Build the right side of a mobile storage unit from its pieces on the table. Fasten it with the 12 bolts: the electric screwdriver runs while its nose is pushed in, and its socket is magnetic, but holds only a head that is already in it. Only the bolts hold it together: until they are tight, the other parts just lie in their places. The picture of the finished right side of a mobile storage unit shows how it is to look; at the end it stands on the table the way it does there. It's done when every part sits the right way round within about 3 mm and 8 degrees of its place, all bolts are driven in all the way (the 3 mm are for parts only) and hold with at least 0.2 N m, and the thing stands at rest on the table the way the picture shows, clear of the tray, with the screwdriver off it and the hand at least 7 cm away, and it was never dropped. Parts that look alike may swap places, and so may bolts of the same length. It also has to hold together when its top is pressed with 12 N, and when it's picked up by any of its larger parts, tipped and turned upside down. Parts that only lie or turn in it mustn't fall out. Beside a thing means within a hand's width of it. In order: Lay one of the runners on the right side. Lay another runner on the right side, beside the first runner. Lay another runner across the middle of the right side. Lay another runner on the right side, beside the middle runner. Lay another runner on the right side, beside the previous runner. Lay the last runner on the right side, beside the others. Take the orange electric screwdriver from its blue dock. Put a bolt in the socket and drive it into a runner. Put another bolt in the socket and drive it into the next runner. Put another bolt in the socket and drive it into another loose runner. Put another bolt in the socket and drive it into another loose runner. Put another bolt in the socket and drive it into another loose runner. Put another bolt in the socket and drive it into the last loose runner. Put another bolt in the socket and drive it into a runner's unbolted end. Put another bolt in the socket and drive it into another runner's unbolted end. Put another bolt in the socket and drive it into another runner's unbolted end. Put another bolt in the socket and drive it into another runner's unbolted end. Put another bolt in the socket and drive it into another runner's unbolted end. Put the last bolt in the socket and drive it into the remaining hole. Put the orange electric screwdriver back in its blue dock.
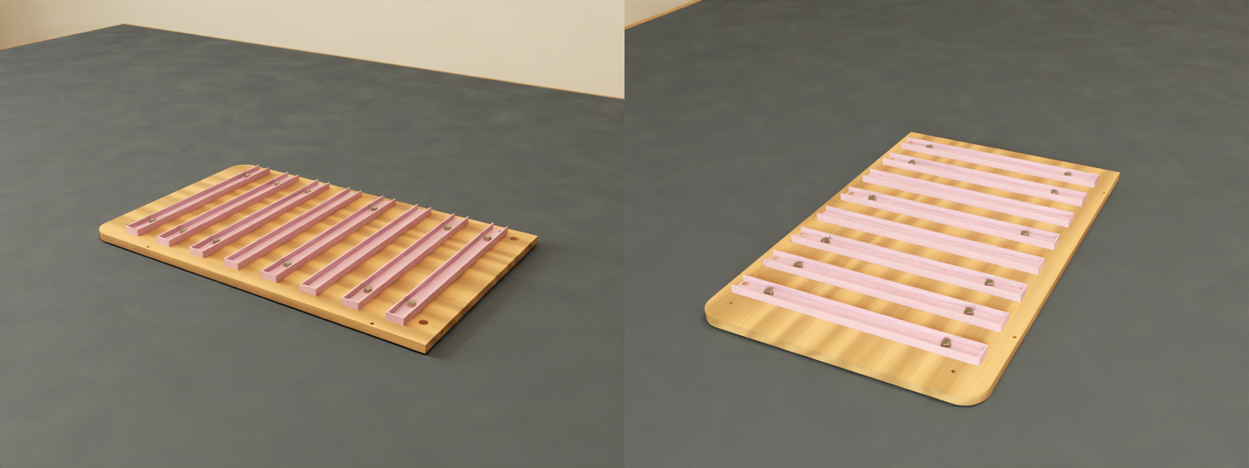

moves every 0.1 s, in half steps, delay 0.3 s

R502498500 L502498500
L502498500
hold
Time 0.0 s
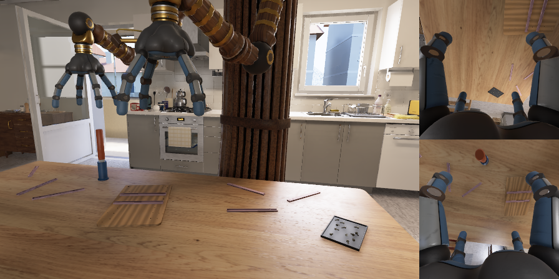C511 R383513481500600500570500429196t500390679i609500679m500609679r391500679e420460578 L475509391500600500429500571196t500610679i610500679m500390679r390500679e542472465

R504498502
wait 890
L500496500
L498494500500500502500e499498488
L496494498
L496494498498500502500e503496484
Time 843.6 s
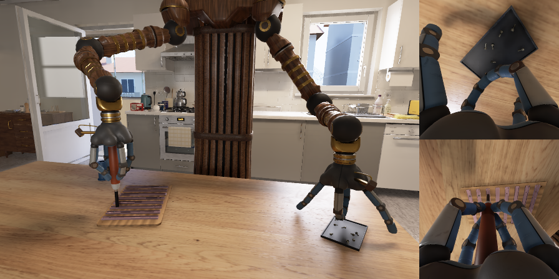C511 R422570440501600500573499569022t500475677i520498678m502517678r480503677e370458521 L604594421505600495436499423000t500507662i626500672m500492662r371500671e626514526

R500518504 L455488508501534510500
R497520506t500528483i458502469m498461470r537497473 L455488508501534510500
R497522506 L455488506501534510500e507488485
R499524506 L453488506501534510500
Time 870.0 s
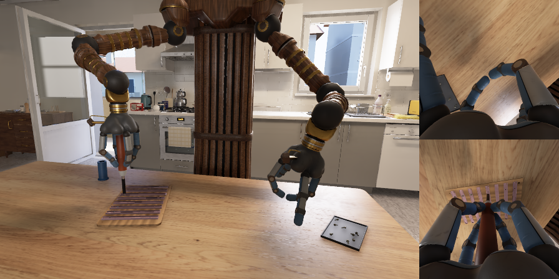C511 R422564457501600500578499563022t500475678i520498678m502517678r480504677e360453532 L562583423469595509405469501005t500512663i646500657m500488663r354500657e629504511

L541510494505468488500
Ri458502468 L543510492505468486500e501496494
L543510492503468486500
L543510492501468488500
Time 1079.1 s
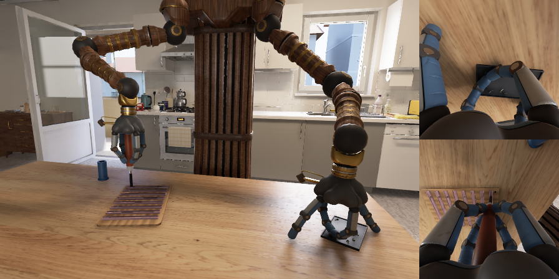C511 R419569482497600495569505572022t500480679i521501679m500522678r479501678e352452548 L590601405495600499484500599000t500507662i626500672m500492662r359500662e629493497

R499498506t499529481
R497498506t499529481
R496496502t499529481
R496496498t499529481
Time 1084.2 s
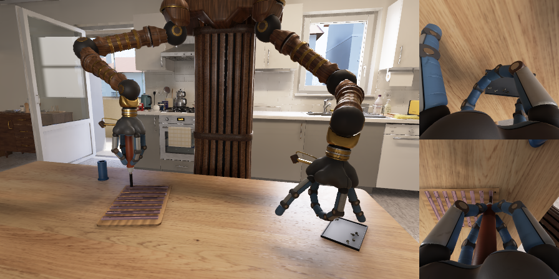C511 R419571482497600495569506572022t500480678i521500678m500522677r479501678e352453548 L575585411479598501492497600000t500507662i626500672m500492662r367500668e634492500

R497528506 L415464529506510525500
R497530506 L413472533504510524500e483520507
R499532506 L413478534502510524500
R499534506 L410482536500510524500
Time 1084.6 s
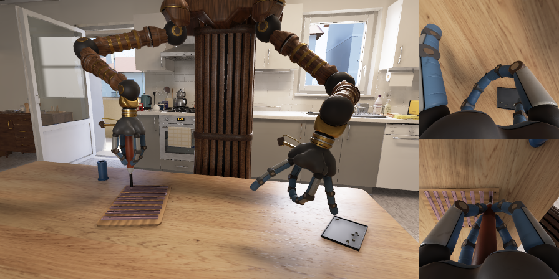C511 R419571482497600495569506572022t500480678i521500678m500522677r479501677e352454548 L556577417462592506501493600000t500507662i626500672m500492662r367500668e633495502

R499536506 L411484534500510524500e477528512
R499538506 L411486530500510524500
R499540506 L411484528500508526500
R499542506 L411482530500508526500e471528510
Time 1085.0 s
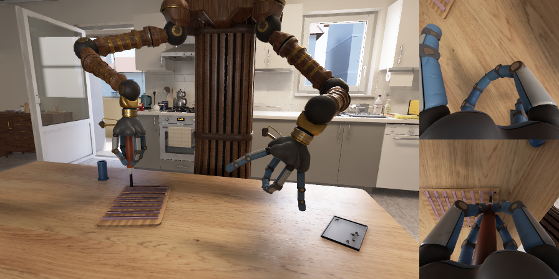C511 R420571482496600495569506572022t500480678i521500678m500521677r479501677e353454548 L538573424448585510509494599000t500507662i626500672m500492662r367500668e628500505

R497544508 L411482532500508524500
R497546508 L413482531500508522500
R499548508 L423484525500508520500
R499550506 L438488521498506518500e476518504
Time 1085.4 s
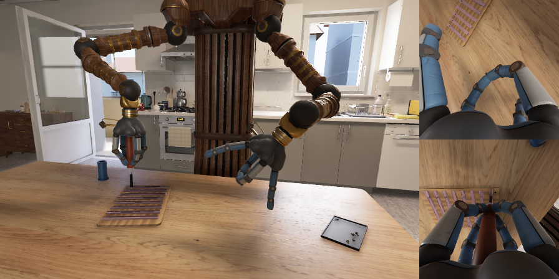C511 R420571482496600495569506572022t500480678i521500678m500521677r479501677e353454547 L516569431433572514517497598000t500507662i626500672m500492662r367500668e622507507

L456494516499504512500
L473494510499502508500
R497550508
L496498502
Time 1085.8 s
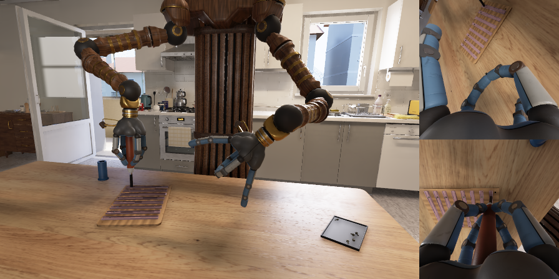C511 R420571482496600495569506572022t500480678i521500678m501521677r479501677e353454547 L504566435426565516521500598000t500507662i626500672m500492662r367500668e616511508

R497550508
R497552508
hold
hold
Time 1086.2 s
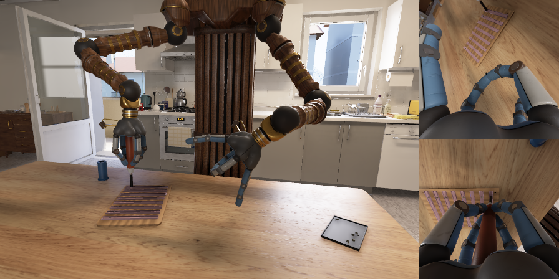C511 R420571482496600495569506572022t500480678i521500678m500521677r479501677e353454547 L503566436425564516522500598000t500507662i626500672m500492662r367500668e615511509

R499552508
R499550508
hold
hold
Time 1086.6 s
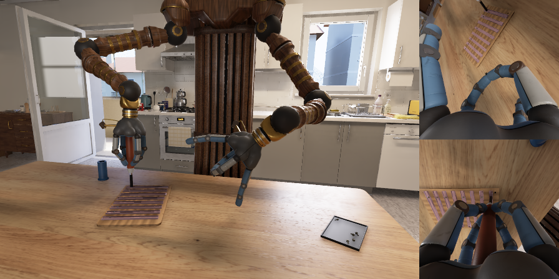C511 R420572482496600495569506572022t500480678i521500678m500521677r479501677e353454547 L503566436425564516522500598000t500507662i626500672m500492662r367500668e615511509

hold
Rm499461472
hold
hold
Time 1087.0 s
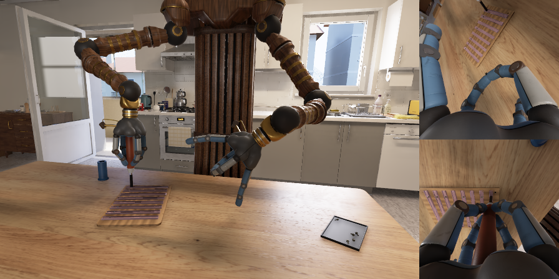C511 R420572482496600495569506572022t500480678i521500678m501521677r479501677e353454548 L503566436425564516522500598000t500507662i626500672m500492662r367500668e615511509

hold
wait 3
R499550508500496498500
R499550508500490498500
R500500504500492498500
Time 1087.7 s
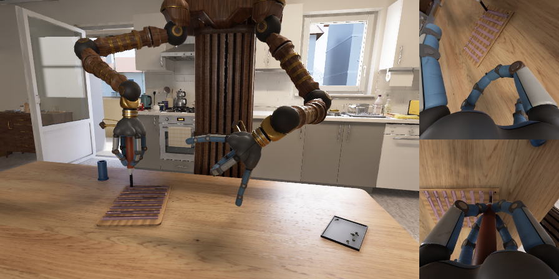C511 R420572482496600495569506572022t500480678i521500678m501521677r479501677e353454548 L503566436425564516522500598000t500507662i626500672m500492662r367500668e615511509

R498424500
R500398500 L498498502
R503436506m500461471 L501496506500500500500
R505482507
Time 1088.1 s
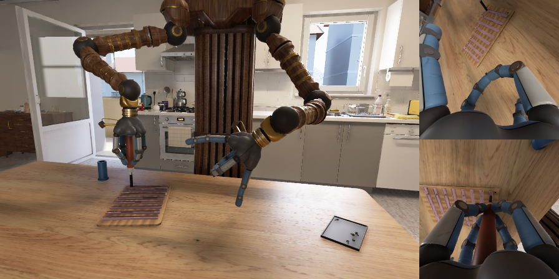C511 R419565482497600494565506576022t500480679i521500678m500522678r479501678e351449548 L503566435425564517522500598000t500507662i626500672m500492662r367500668e616512509

hold
L502502500
hold
hold
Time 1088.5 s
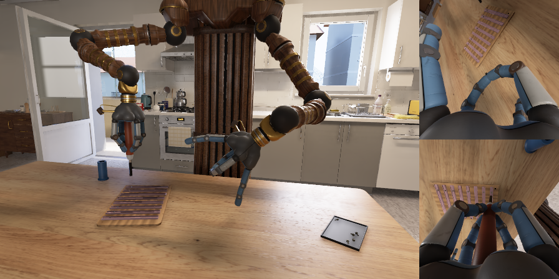C511 R420557482498600494565506576022t500480679i521500678m500522678r479501678e350444549 L503566435425564517522500598000t500507662i626500672m500492662r367500668e616512509

hold
hold
hold
hold
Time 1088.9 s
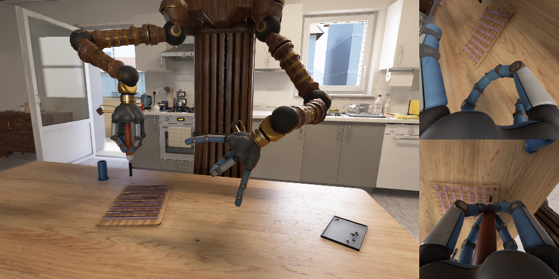C511 R419557482498600494565506576022t500480679i521500678m500522678r479501678e350444549 L502566435425564517522500598000t500507662i626500672m500492662r367500668e616511509

hold
hold
hold
hold
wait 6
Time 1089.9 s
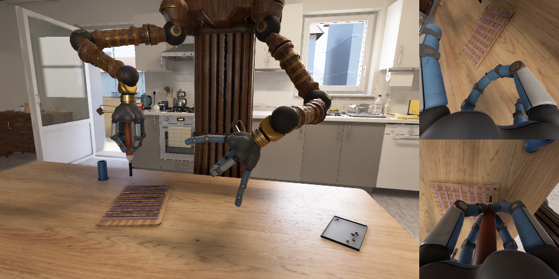C511 R419557482498600494565506576022t500480679i521500678m500522678r479501678e350444549 L503566435425564517522500598000t500507662i626500672m500492662r367500668e616512509

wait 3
Rm500460471
R506494497500500498500
R513492489499502492500
R526488478497506484500
R537484469496508476500e501518508
R544480462495510469500 L502500504498498502500
R546480458495510467500 L502500504494494501500
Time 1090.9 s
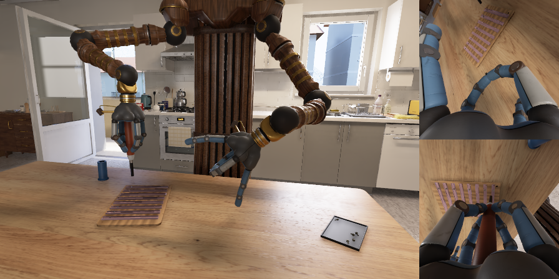C511 R423556479504600494567502574022t500480679i521500678m501521678r479501678e350446550 L503566435425564517522500598000t500507662i626500672m500492662r367500668e616512509

R548480458495510465500 L502500504490488501500
R550478454495512465500 L501498506486482503500
R548478454495512465500 L501500508482478504500
R548478458495510465500e513550507 L501500506479474506500t500498499
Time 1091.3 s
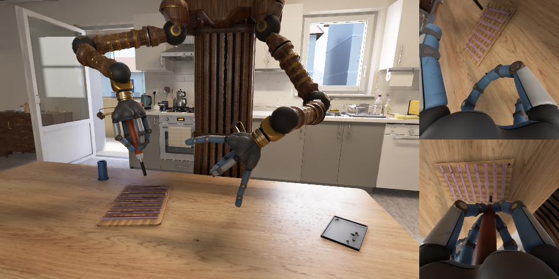C511 R435552468530595489571485568022t500480679i521500678m501521678r479501678e350453553 L503566435424564508515506599000t500507662i626500672m500492662r367500668e616514514

R548482458495510465500 L499500506481476506500
R548482456497508466500 L495500508484478505500
R550484456499508466500m499460470 L485500507486484503500
R552484456499510466500e533564493 L475500508490490501500
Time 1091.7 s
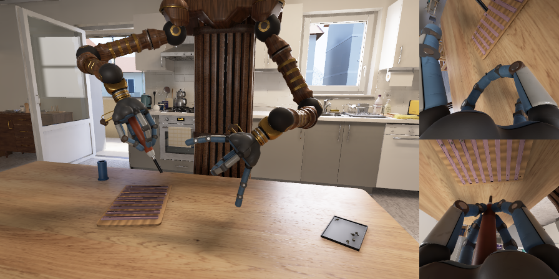C511 R445548459550585484571470564022t500480679i521500678m501521678r479501678e353464555 L503567436422561487498519598000t500507662i626500672m500492662r367500668e616522532

R550484458499510466500t500529480 L469500511496494500500
R541484463499508470500 L465498513
R530488477498506478500 L471500511
R519490488499504486500e518522496 L479500510
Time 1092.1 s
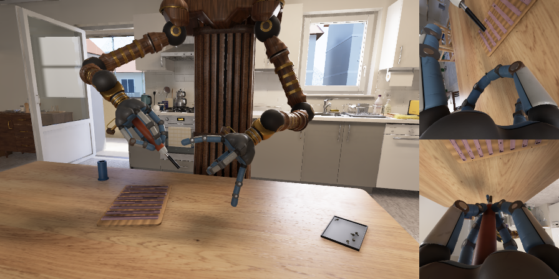C511 R457544449570569481565452559022t500480679i521500678m500521678r479501678e360478554 L497567437423559475489526596000t500507662i626500672m500492662r367500668e612527540

R510494495 L492498505m499504497
hold
R504498502498500500500 L502498502
R502496502 Lm500504497
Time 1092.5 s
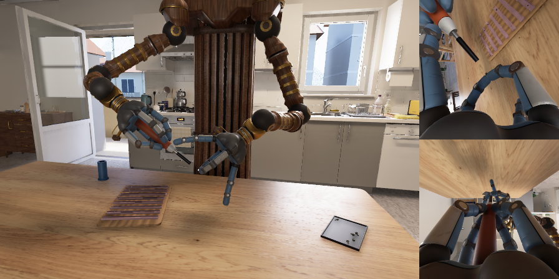C511 R461542445577560479560444557022t500480679i521500678m500521678r479501678e364483554 L492567438423559475489526596000t500507662i626500672m500492662r367500668e608527540

hold
hold
hold
hold
hold
